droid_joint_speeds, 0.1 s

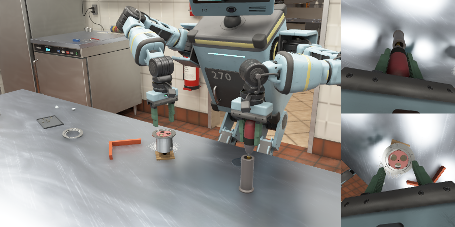R joints 145 18 -125 102 -66 62 -5, 483 -83 146, -1 -1 -100, 97 -26 -1, 62. L joints 122 52 -90 101 93 -93 49, 521 286 177, 0 -1 -100, 1 -100 1, 36. Torso joints 386. Base. Camera 1447 717 630, -74 -58 -34, -61 79 -3

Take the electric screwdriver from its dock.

[0.13, 0.03, 0.05, 0.04, 0.05, 0.07, 0.00, 0.44, 0.52, -0.05, -0.01, -0.09, 0.34, -0.30, 0.00, 0.77, -0.041, 0.000, 0.000, 0.00]
